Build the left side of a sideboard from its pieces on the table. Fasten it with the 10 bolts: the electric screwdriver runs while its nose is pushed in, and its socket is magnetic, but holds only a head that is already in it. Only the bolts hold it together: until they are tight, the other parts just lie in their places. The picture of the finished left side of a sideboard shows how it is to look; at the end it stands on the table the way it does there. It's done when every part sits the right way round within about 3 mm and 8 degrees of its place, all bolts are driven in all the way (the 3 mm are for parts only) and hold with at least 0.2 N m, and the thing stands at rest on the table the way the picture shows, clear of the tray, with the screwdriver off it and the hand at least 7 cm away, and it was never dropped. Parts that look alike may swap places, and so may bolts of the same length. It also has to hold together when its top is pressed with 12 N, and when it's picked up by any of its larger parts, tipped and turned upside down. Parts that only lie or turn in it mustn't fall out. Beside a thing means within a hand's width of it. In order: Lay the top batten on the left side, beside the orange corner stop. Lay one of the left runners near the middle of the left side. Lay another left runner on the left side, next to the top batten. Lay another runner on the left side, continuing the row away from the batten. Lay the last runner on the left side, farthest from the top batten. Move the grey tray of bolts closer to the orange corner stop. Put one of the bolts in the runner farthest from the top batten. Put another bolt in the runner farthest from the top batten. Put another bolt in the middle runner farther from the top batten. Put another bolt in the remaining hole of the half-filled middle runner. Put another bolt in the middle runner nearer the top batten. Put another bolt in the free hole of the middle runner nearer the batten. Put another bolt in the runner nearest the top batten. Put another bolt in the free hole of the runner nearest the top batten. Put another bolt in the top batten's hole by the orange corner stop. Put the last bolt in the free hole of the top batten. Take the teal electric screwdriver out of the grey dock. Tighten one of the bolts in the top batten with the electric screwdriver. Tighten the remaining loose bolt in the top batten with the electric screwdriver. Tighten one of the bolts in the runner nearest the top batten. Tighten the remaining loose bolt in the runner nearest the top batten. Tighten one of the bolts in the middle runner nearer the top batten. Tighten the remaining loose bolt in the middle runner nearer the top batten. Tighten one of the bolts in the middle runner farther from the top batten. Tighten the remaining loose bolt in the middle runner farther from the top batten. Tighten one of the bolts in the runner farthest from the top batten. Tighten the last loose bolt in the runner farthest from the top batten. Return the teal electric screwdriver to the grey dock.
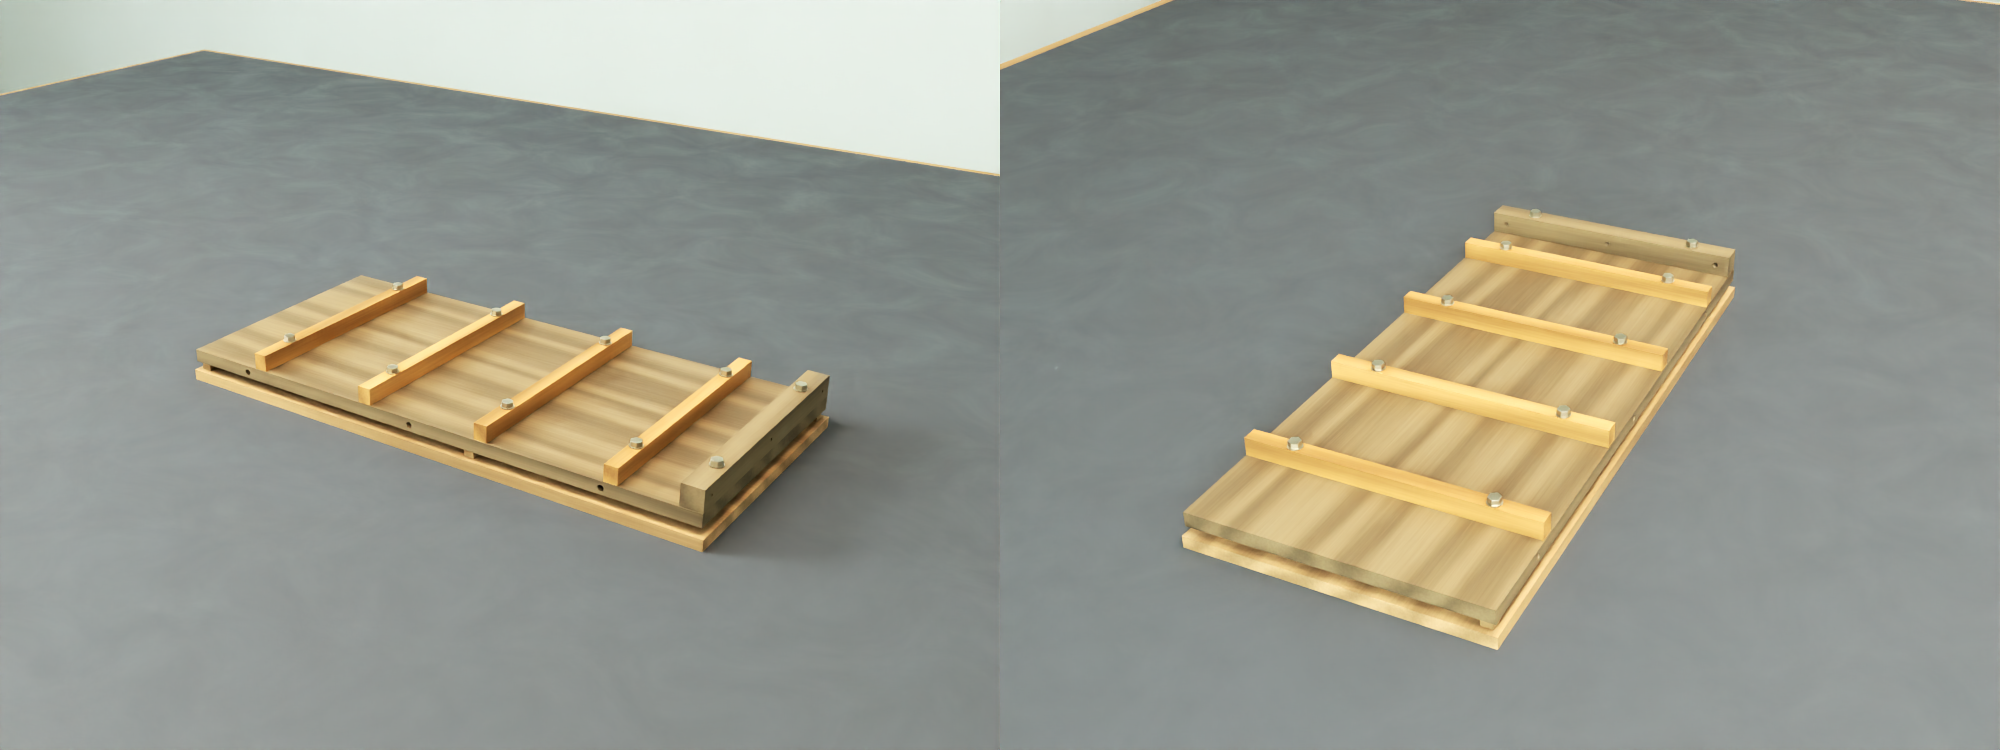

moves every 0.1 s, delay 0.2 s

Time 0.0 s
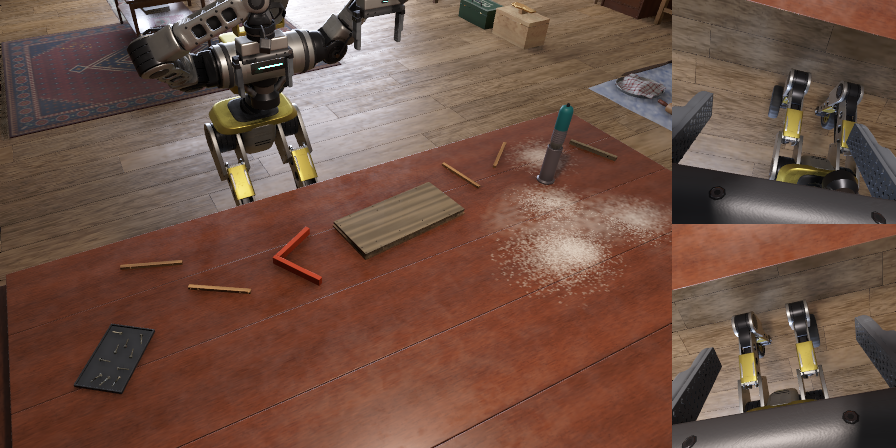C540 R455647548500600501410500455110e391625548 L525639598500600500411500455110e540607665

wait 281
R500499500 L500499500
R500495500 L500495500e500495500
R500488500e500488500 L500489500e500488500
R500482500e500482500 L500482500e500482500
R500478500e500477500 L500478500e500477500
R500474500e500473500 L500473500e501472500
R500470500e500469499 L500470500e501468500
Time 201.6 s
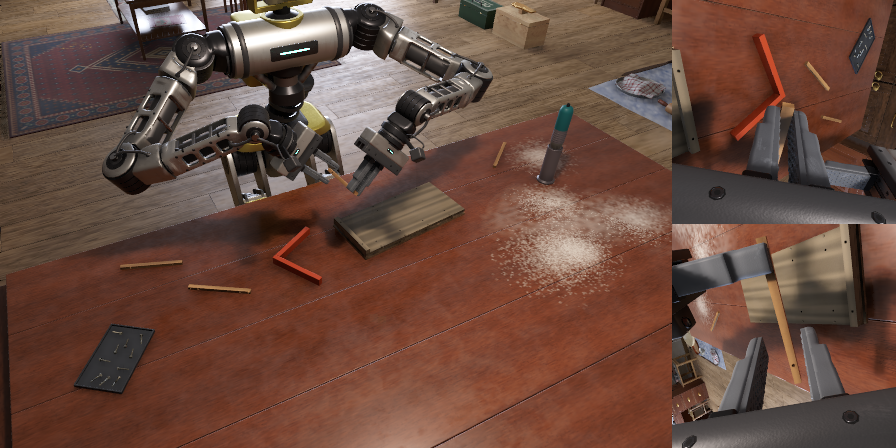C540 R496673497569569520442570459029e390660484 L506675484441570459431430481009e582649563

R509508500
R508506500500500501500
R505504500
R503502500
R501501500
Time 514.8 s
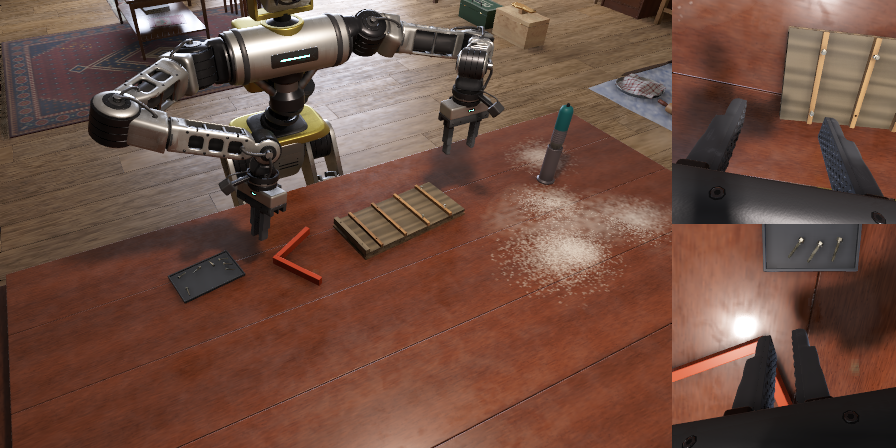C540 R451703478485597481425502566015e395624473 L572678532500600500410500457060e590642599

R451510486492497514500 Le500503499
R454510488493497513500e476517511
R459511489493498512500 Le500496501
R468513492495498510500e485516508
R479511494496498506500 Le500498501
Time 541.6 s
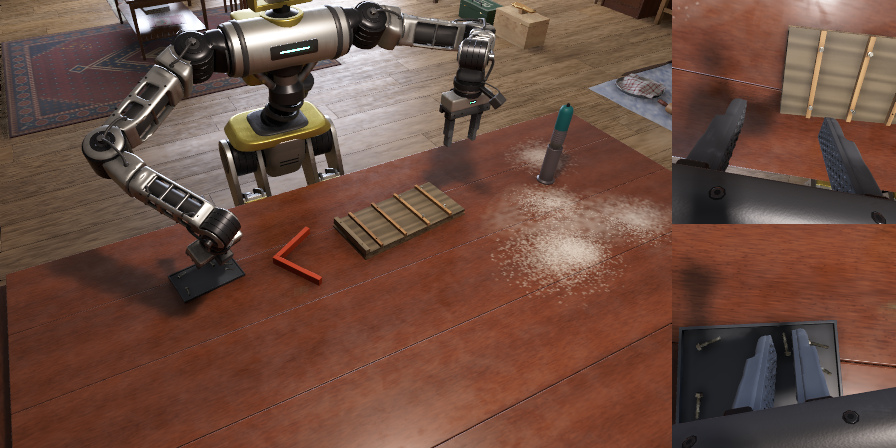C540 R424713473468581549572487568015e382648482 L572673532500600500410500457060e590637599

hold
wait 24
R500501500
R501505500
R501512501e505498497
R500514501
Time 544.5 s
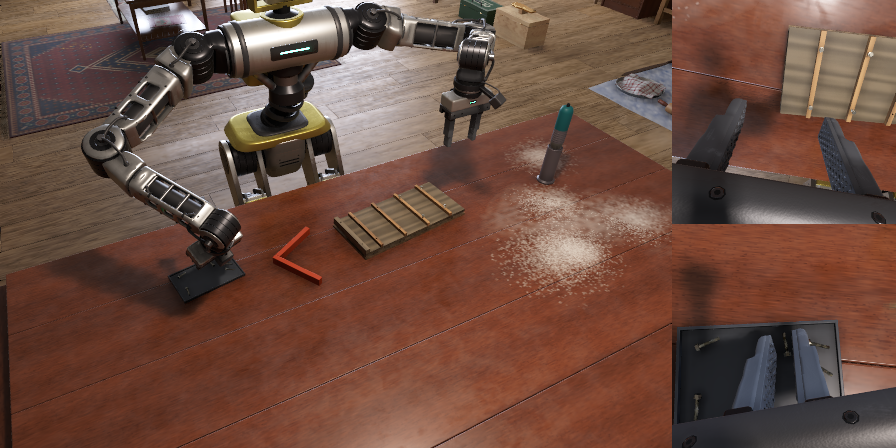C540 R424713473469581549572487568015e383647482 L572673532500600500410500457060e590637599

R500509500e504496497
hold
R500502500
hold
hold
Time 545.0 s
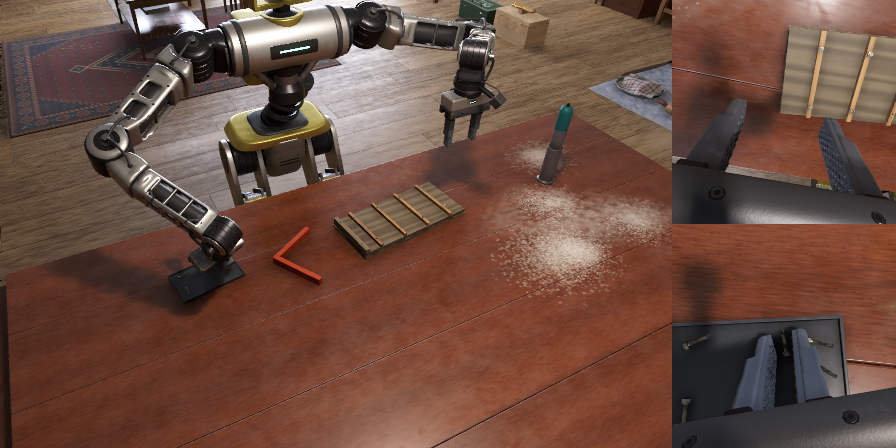C540 R424718474468581549572487568015e384646481 L572673532500600500410500457060e590636599

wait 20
R500502500500499500485
hold
R501502501500500499500
hold
hold
hold
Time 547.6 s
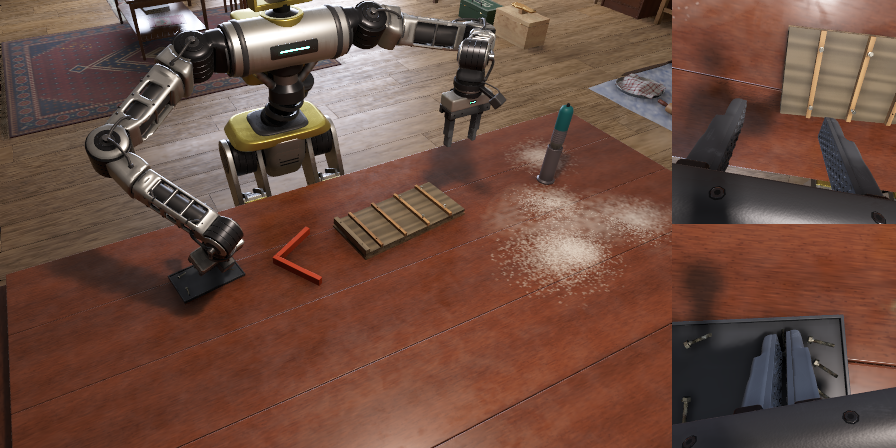C540 R424718473468581549572488568006e384646480 L572673532500600500410500457060e590636599

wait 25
R500500501
R500496500
R502491501499503501500
R506485502498507502500
R513482503496514505500
R520482504494523508500
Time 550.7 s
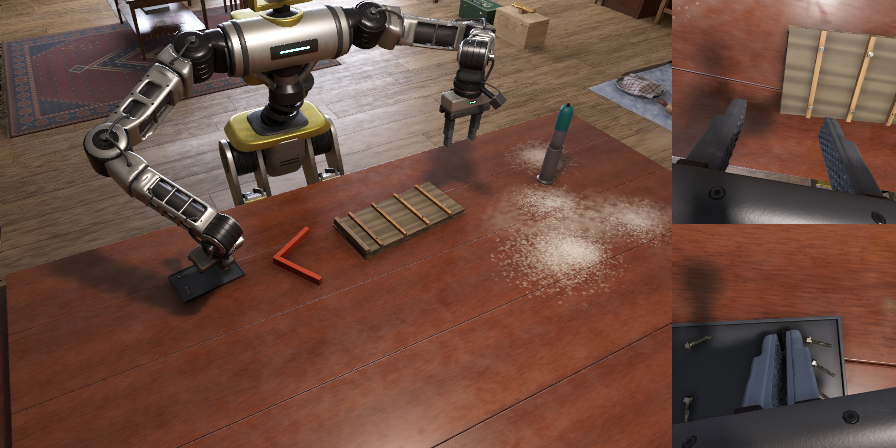C540 R425715474469582549574489566006e383645481 L572673532500600500410500457060e590636599

R527484506492530510500
R530487507492535512500
R532489507492538513500
R533490507493539513500e509497495
R534491507494540513500
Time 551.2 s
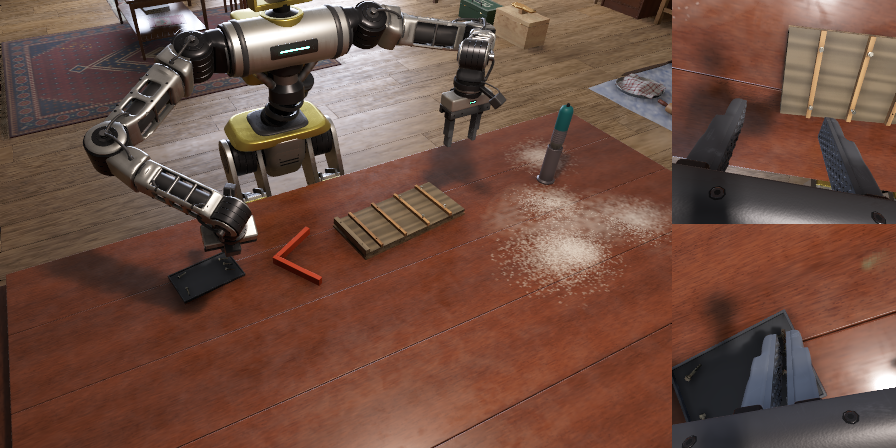C540 R438707477480583551597510521006e386644479 L572673532500600500410501457060e590636599

R533492506495540514500
R532494506497540514500
R532494506498540514500
R532495507500540514500e510499496
R533495506501540514500
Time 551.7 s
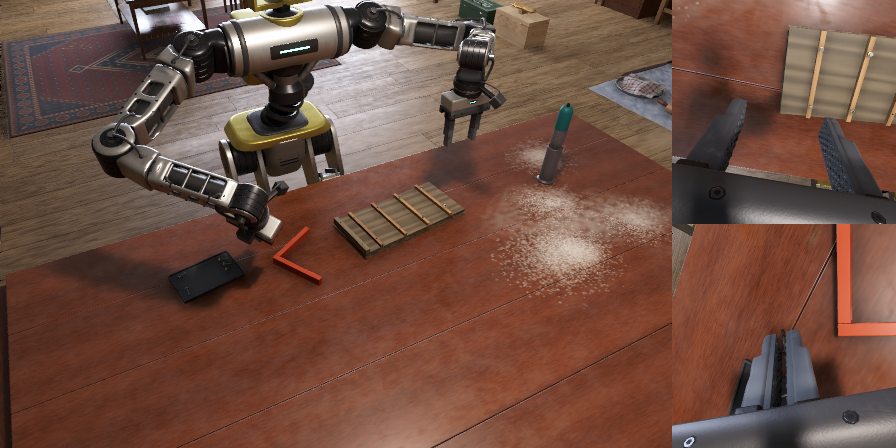C540 R456702480497585552580534450006e392644477 L572673532500600500410501457060e590636599

R533495506503540514500
R533495506504540514500
R533497507505539514500
R533498507506539513500e512500496
R533499507508540513500
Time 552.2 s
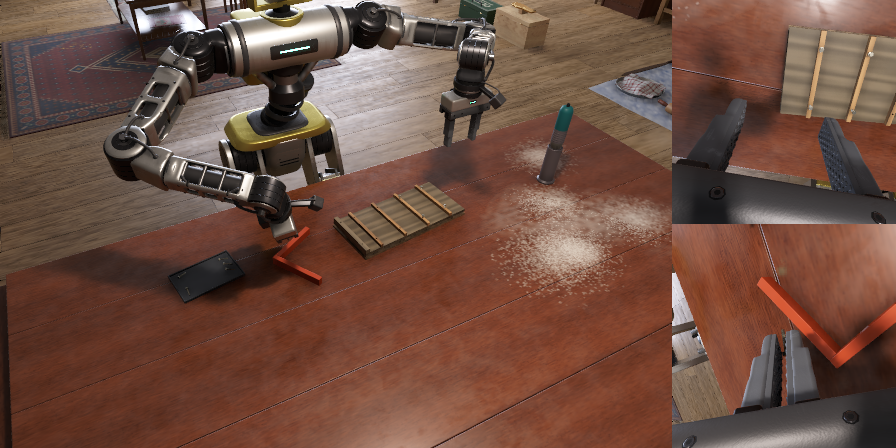C540 R472700483512584553522549416006e397644475 L572673532500600500410501457060e590636599

R533499507509539513500
R532499507511539513500
R532500506512538513500
R532500506513538513500e514501499
R532501506515538513500
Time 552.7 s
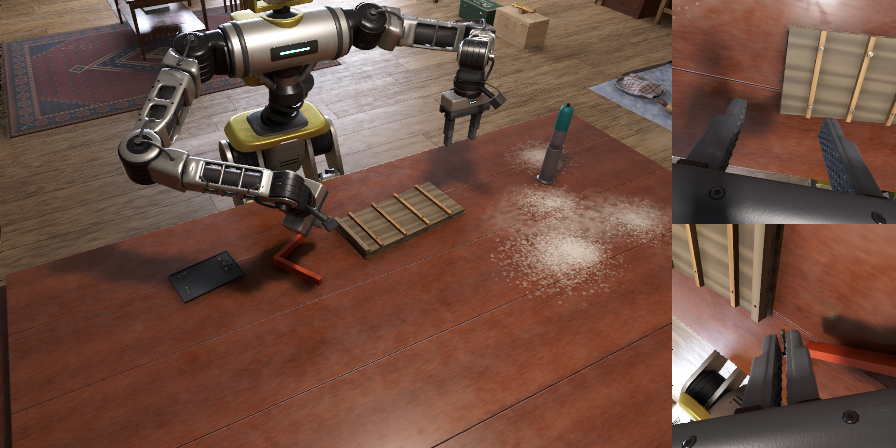C540 R492699487530581551445558440006e406646473 L572673532500600500410500457060e590637599

R532501506516537513500
R532502507517536512500
R532502507518536512500e515502500
R532504507519536512500
R533504506520535511500
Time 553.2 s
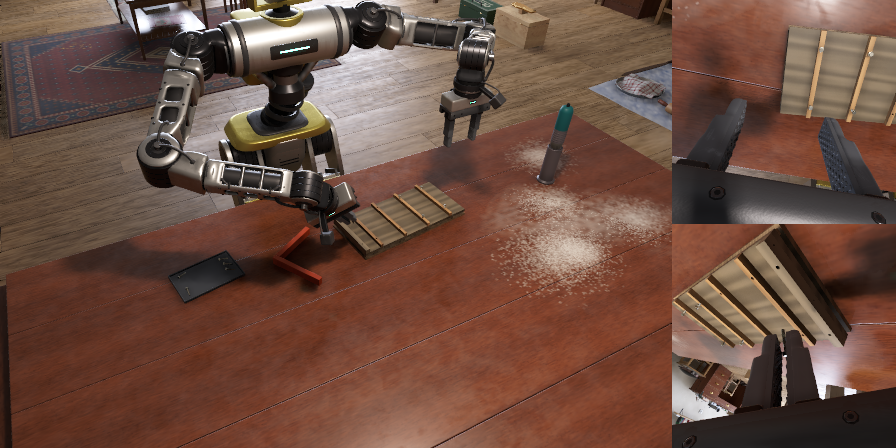C540 R507699490544576548413550501006e413647473 L572674532500600500410501457060e590636599

R532505506522535511500
R530507505522532510500
R527510505519528508500e517505503
R521512504515522506500
R513512502510514504500
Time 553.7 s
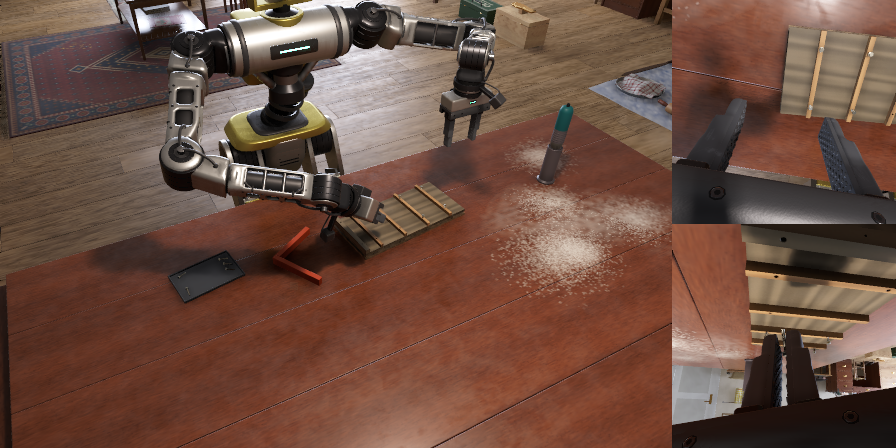C540 R526703494559568543432513572006e424651475 L572673532500600500410501457060e590636599

R507511502505507502500
R503508501502503501500
R500504500
hold
hold
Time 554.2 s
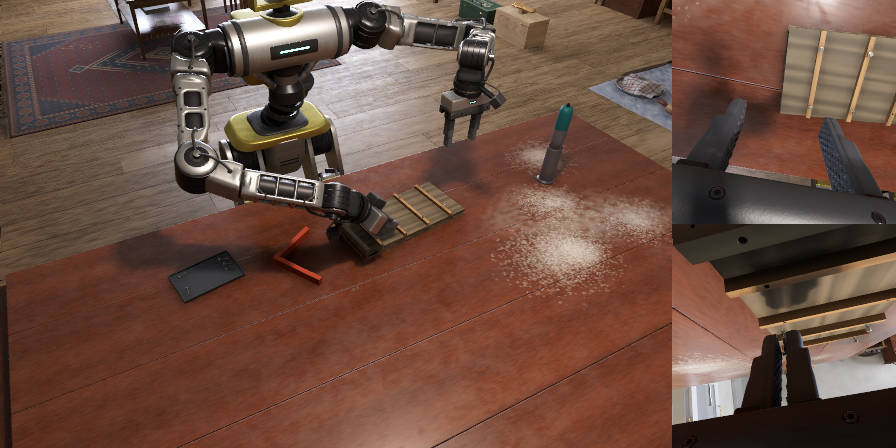C540 R532708495563566541446500584006e427653476 L572673532500600500410501457060e590636599

R500500500
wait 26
R501501501
R505502504499500500500
R511504508499500499500e509507504
R511504508499500499500
R506502505
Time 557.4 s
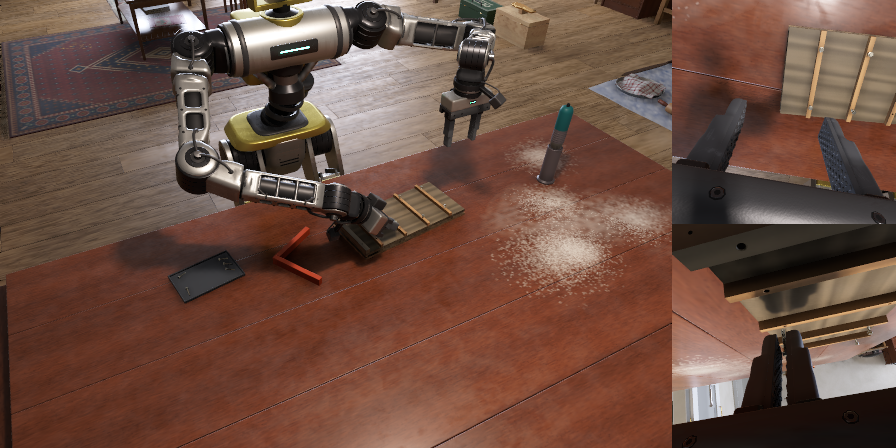C540 R532709496563566540446500584006e428654477 L572673532500600500410501457060e590636599

hold
hold
hold
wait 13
R500500501500499500500e500505502
R500501501500498500500
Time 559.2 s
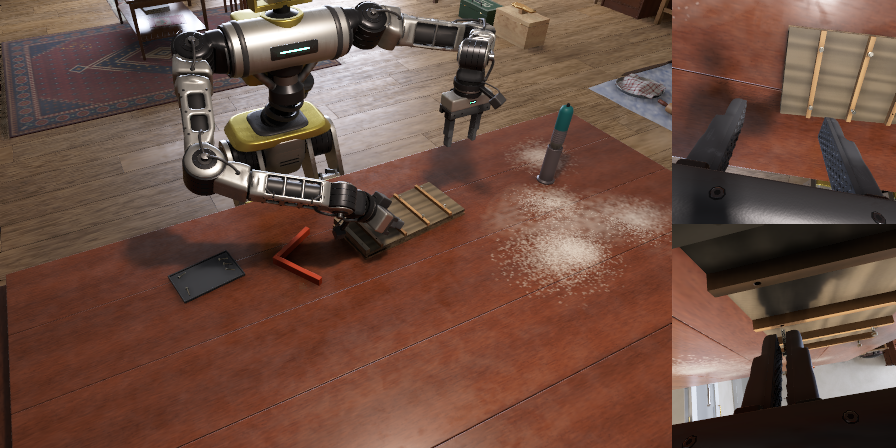C540 R535710498564566540446501584006e430655478 L572673532500600500410500457060e590637599

R500501500500498500500
hold
hold
hold
hold
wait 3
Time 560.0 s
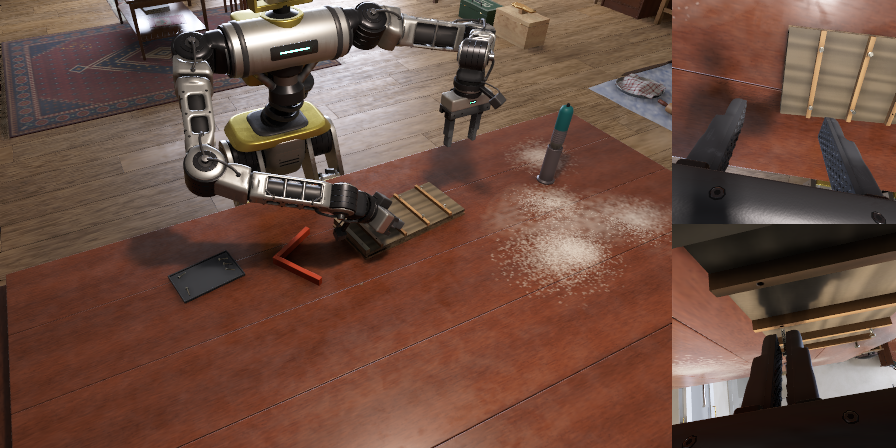C540 R535710498563566541444501583006e431657478 L572673532500600500410500457060e590637599

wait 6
R500501500 L500501500
R500504500e499506502 L500504500
R500506500 L500506500
R500507501 L500506500e500507500
R500505500 L500505500
R500502500
hold
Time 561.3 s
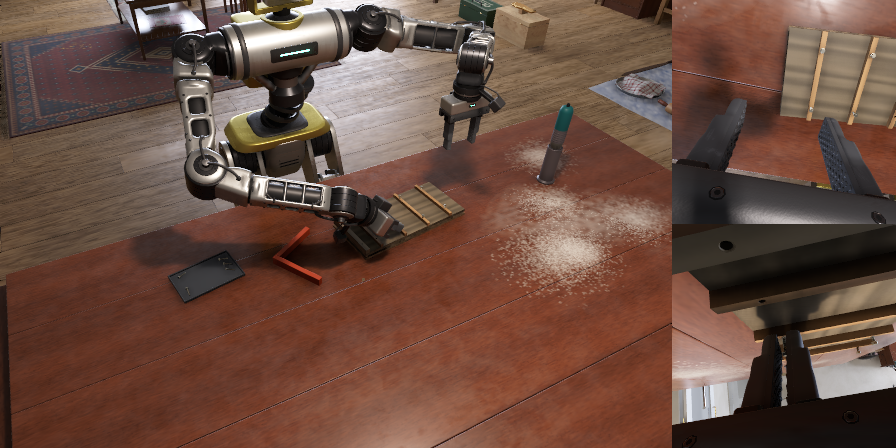C540 R535712498563566541444501583006e430660479 L572676532500600500410501457060e590638599

hold
hold
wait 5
R500500500500500500514
R500500500500500500505
hold
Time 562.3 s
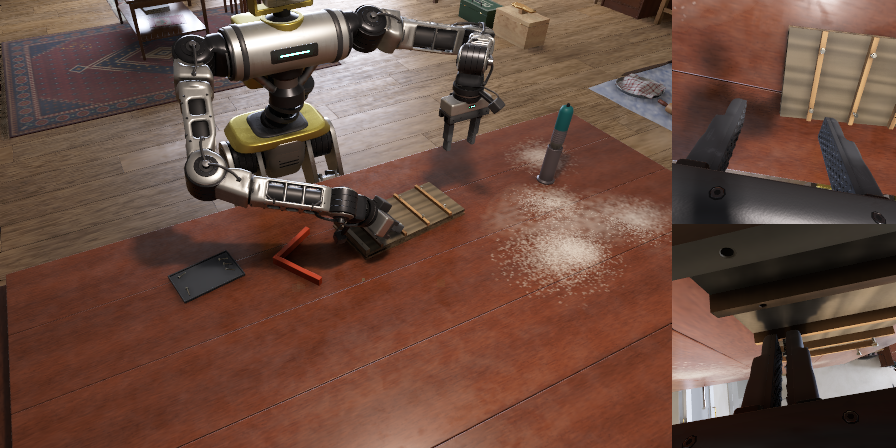C540 R535712498563566541444501583006e430660479 L572676532500600500410500457060e590639599

hold
hold
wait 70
R499497500
R497493499499499500500
R491489496496497498500
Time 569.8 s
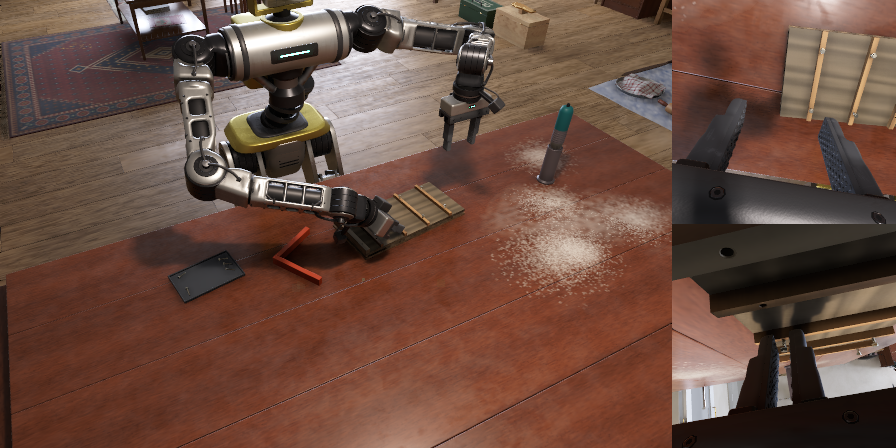C540 R535712498563566541444501583011e430660479 L572676532500600500410500457060e590639599

R484486494492494496500
R473484491487489494500
R464484490482485492504
R457487488477481490500
R454490487475478490500
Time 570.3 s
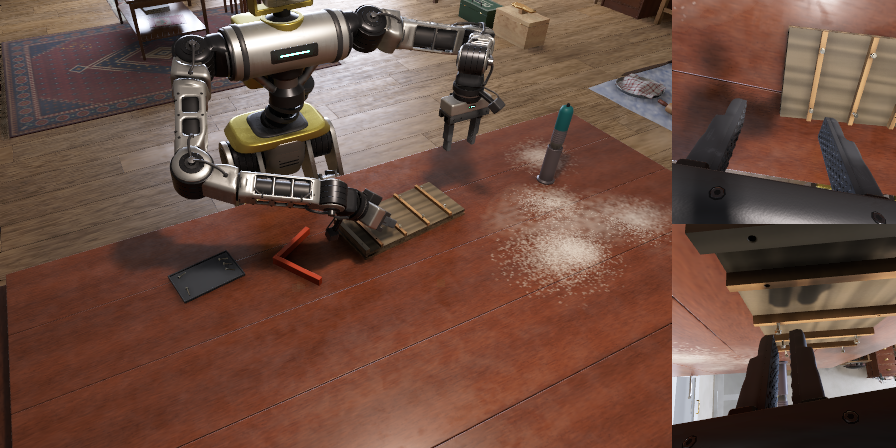C540 R528706496563567539437514576011e423656476 L572676532500600500410500457060e590639599

R453492486474477490500e455486500
R453493486473477490500
R452496486473476491500
R450498486474476492500
R449499486474476493500
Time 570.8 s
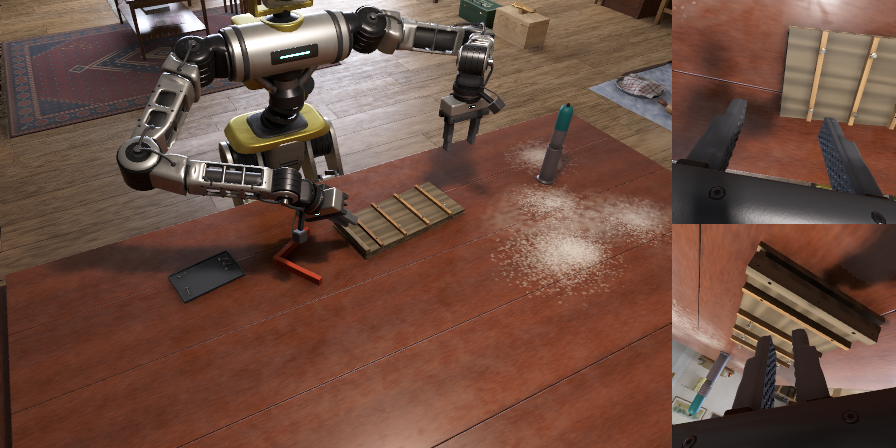C540 R503701489563572530422555531015e398649475 L572676532500600500410500457060e590640599

R450500486473475493500
R452502486473474494500
R453504485474474495500
R453506485474474495500
R452507485474474496500
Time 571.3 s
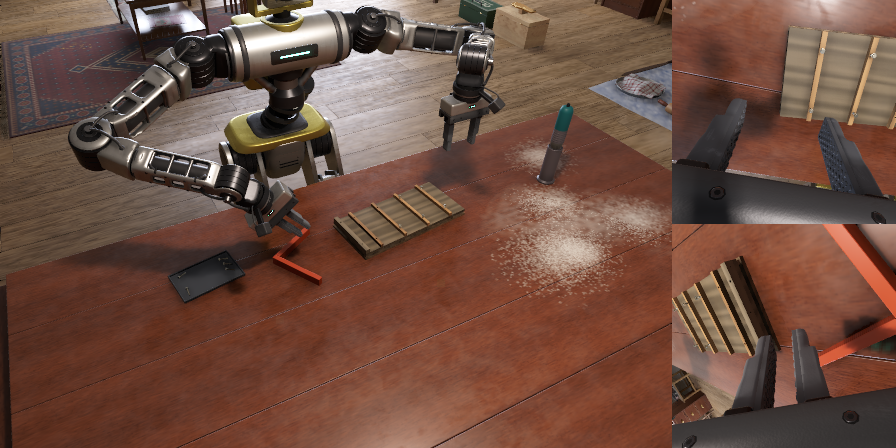C540 R474700480561577520434563459015e370642488 L572676532500600500410500457060e590640599

R452509485474474497500
R453512485475474497500
R457514486476475498500
R461516488478478499500
R470516491484483499500
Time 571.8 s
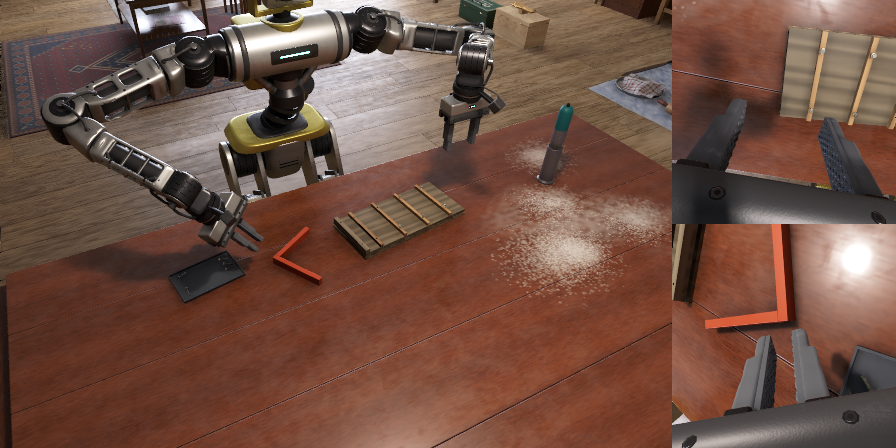C540 R448705472559580511470534411015e356635501 L572676532500600500410500457060e590640599

R479515494489488499500
R488511497494494500500
R495508500497498500500
R499504500
hold
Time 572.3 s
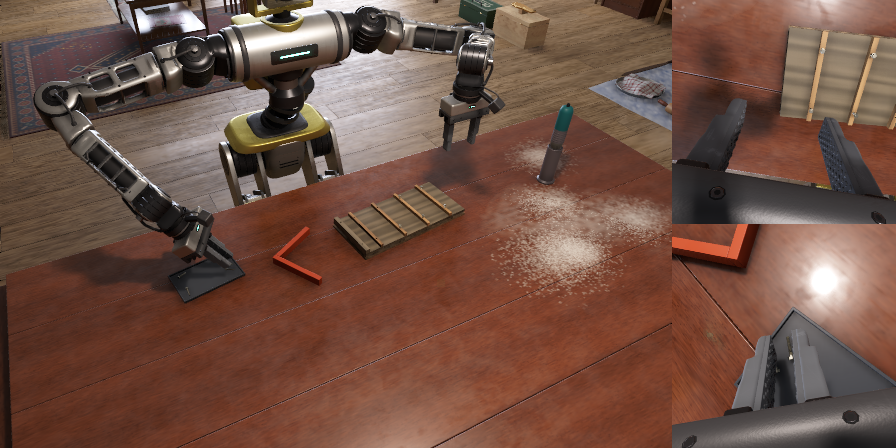C540 R436712468558581506492513401015e354633504 L572676532500600500410500457060e590640599

R500500500
hold
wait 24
R500504500
R499510501
R499515502
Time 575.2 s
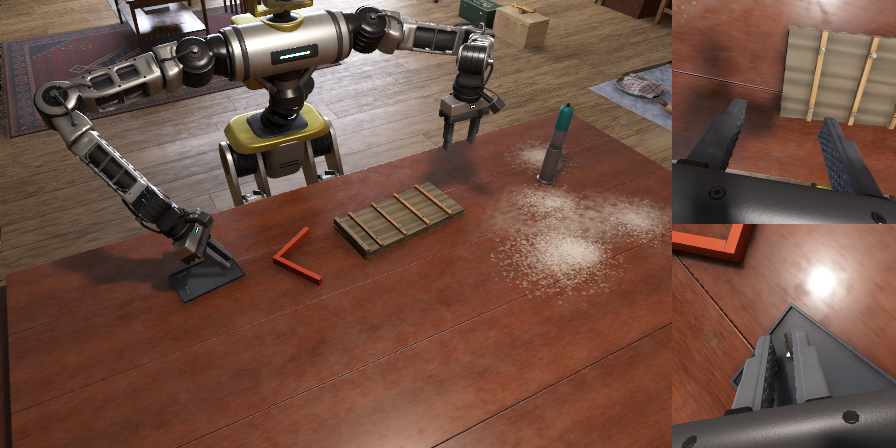C540 R436713468559581505492512401015e354633504 L572676532500600500410500457060e590640599

R500511502
R500505500
hold
hold
hold
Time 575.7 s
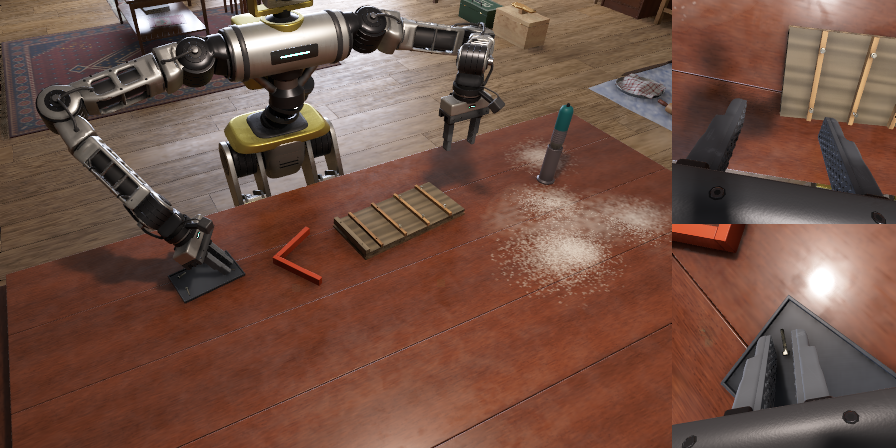C540 R436718469559581505492512401015e355635503 L572676532500600500410500457060e590640599

hold
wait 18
R500502500500500501485
hold
hold
hold
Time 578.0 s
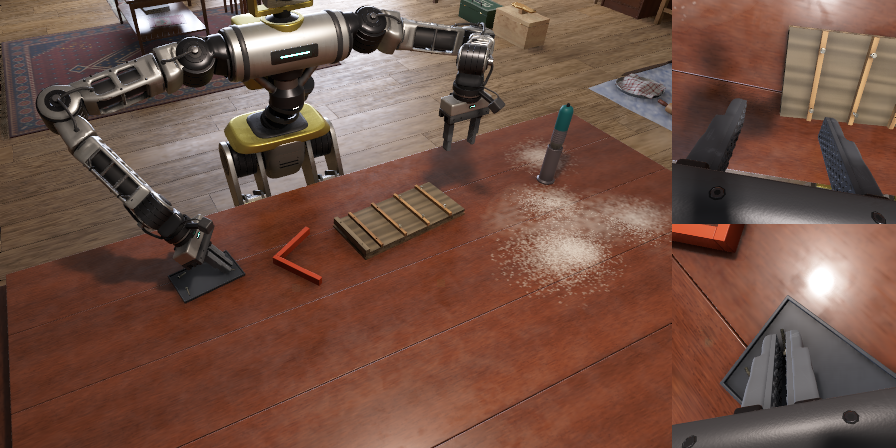C540 R436718469558581505492512401006e355635503 L572676532500600500410500457060e590640599

hold
hold
hold
hold
hold
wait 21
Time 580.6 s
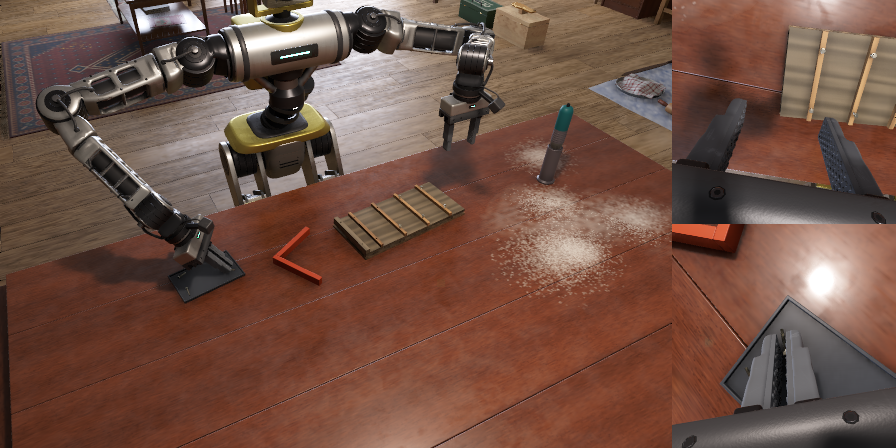C540 R436718469558581505492512401006e355635503 L572676532500600500410500457060e590640599

hold
R499498501
R500494501501500500500
R505487502503503500500
R511482506507507500500
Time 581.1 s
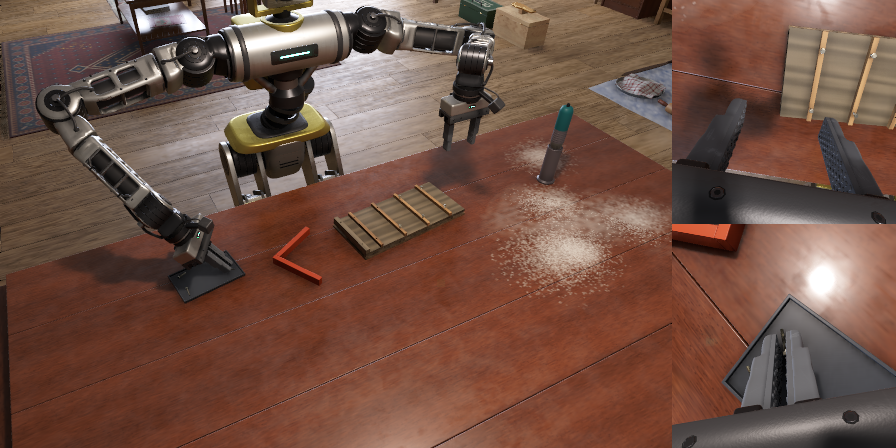C540 R435717469558581505492512401006e355635503 L572676532500600500410500457060e590640599

R520479511512513501500
R529479516518518501500
R535481520523522501500
R538483522526526502500
R543485524527527503500
